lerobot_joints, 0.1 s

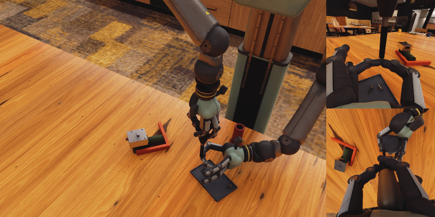R joints 95 6 -117 86 -64 7 92, 515 -3 982, -1 0 -100, 19 98 0, 25, tips 0 -10 144, 23 2 146, 0 33 146, -23 0 145. L joints 1 9 -16 61 -40 30 78, 517 12 845, 64 -77 -1, -77 -64 0, 0, tips 0 9 129, 23 -77 145, 0 -6 131, -23 -78 145. Torso joints 883. Base. Camera 1121 245 1679, -61 -39 -69, -54 84 0
{"right_j1.pos": 95.0, "right_j2.pos": 5.7, "right_j3.pos": -117.1, "right_j4.pos": 86.2, "right_j5.pos": -63.8, "right_j6.pos": 6.7, "right_j7.pos": 91.6, "right_grip.pos": 20, "right_thumb_x.pos": 0.0, "right_thumb_y.pos": -10.0, "right_thumb_z.pos": 144.2, "right_index_x.pos": 23.0, "right_index_y.pos": 2.1, "right_index_z.pos": 146.2, "right_middle_x.pos": 0.0, "right_middle_y.pos": 33.1, "right_middle_z.pos": 146.0, "right_ring_x.pos": -23.0, "right_ring_y.pos": -0.5, "right_ring_z.pos": 144.8, "left_j1.pos": 0.6, "left_j2.pos": 9.3, "left_j3.pos": -15.9, "left_j4.pos": 61.1, "left_j5.pos": -39.5, "left_j6.pos": 29.9, "left_j7.pos": 78.3, "left_grip.pos": 0, "left_thumb_x.pos": 0.0, "left_thumb_y.pos": 9.2, "left_thumb_z.pos": 128.9, "left_index_x.pos": 23.0, "left_index_y.pos": -77.5, "left_index_z.pos": 144.8, "left_middle_x.pos": 0.0, "left_middle_y.pos": -5.6, "left_middle_z.pos": 130.7, "left_ring_x.pos": -23.0, "left_ring_y.pos": -77.7, "left_ring_z.pos": 145.3, "t1.pos": 883.3, "forward.pos": 0.0, "left.pos": 0.0, "turn_left.pos": 0.0}

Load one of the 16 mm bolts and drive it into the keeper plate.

{"right_j1.pos": 95.2, "right_j2.pos": 5.8, "right_j3.pos": -117.6, "right_j4.pos": 86.5, "right_j5.pos": -63.2, "right_j6.pos": 6.7, "right_j7.pos": 91.9, "right_grip.pos": 8, "right_thumb_x.pos": 0.0, "right_thumb_y.pos": 7.1, "right_thumb_z.pos": 135.9, "right_index_x.pos": 23.0, "right_index_y.pos": 1.4, "right_index_z.pos": 145.9, "right_middle_x.pos": 0.0, "right_middle_y.pos": 8.1, "right_middle_z.pos": 138.4, "right_ring_x.pos": -23.0, "right_ring_y.pos": -2.0, "right_ring_z.pos": 143.9, "left_j1.pos": 0.6, "left_j2.pos": 8.9, "left_j3.pos": -15.2, "left_j4.pos": 60.9, "left_j5.pos": -40.3, "left_j6.pos": 29.7, "left_j7.pos": 77.6, "left_grip.pos": 0, "left_thumb_x.pos": 0.0, "left_thumb_y.pos": 4.3, "left_thumb_z.pos": 125.6, "left_index_x.pos": 23.0, "left_index_y.pos": -77.5, "left_index_z.pos": 144.8, "left_middle_x.pos": 0.0, "left_middle_y.pos": 1.6, "left_middle_z.pos": 126.5, "left_ring_x.pos": -23.0, "left_ring_y.pos": -78.0, "left_ring_z.pos": 145.3, "t1.pos": 883.4, "forward.pos": 0.0, "left.pos": 0.0, "turn_left.pos": 0.0}
